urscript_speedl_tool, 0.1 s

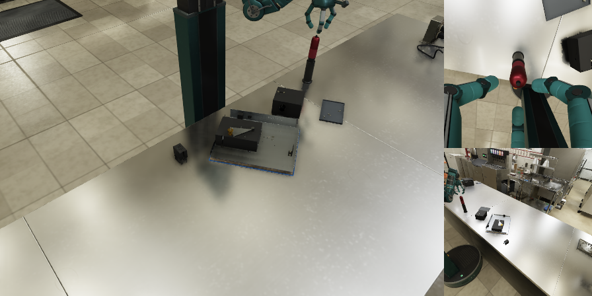R 411 661 1430, 0 100 0, -92 0 -39, 51, tips 0 -40 152, 27 16 151, -27 15 151. Base. Camera 932, 0 69 72, 100 0 0

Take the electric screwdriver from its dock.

speedl(in_tool([0.000, 0.000, 0.000, 0.00, 0.00, 0.00]), a=5)
rq_move(234)
set_thumb([0.000, -0.077, 0.021])
set_index([0.125, 0.071, 0.049])
set_middle([-0.125, 0.076, 0.049])
set_base([0.000, 0.000, 0.00])
